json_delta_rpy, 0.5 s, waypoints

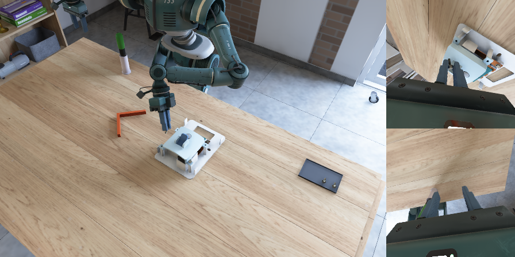R 329 -310 266, 0 1 -100, 0 -100 -1, 53. L 515 334 150, 38 42 -82, -89 -6 -44, 13. Base. Camera 1105 866 1027, -55 -38 -75, -57 82 0

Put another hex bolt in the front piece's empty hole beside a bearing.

{"right": {"position": {"x": -0.1, "y": -0.1, "z": -0.3}, "rotation": {"roll": 0.1, "pitch": 0.0, "yaw": 0.0}}, "left": {"position": {"x": 25.1, "y": -11.6, "z": -43.1}, "rotation": {"roll": 6.3, "pitch": 18.1, "yaw": -4.6}, "grip": 0.00}, "base": {"forward": 0.0, "left": 0.3, "turn_left": 0.0}}
